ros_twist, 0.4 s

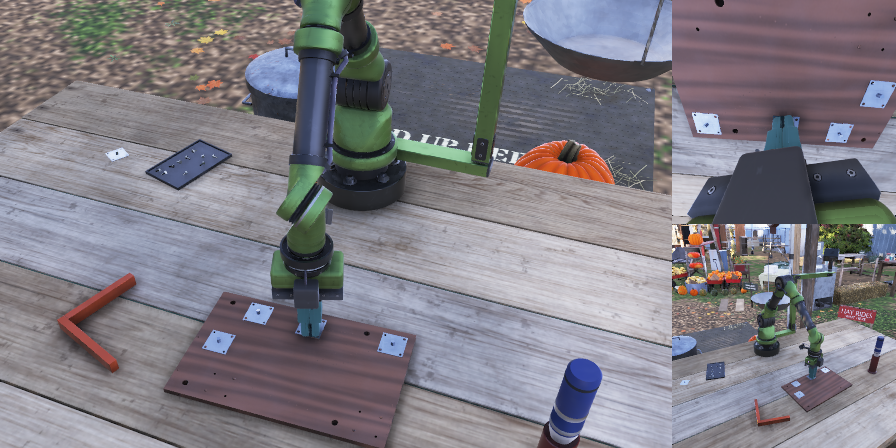R 394 61 796, 1 0 -100, 33 -94 0, 4. Camera 966 331 1502, -72 -29 -64, -36 93 -1

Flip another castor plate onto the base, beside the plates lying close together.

twist: {linear: {x: 0.139, y: -0.078, z: 0.042}, angular: {x: 0.00, y: 0.00, z: 0.00}}
gripper: {position: 0.000}
